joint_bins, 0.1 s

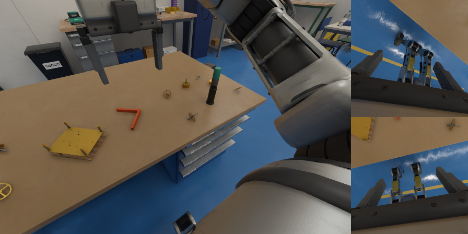R joints 104 30 -68 99 -72 115 -104, 388 -109 365, 0 0 -100, 0 -100 0, 110. L joints 33 89 -23 108 110 -102 44, 321 395 222, -13 -26 -96, 40 -90 19, 110. Torso joints 378. Base. Head -32 45. Camera 109 -43 493, 60 -37 -71, -53 -85 0

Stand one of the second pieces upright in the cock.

131 126 129 125 130 131 128 255 164 118 99 127 124 123 129 255 122 128 128 128 128 128
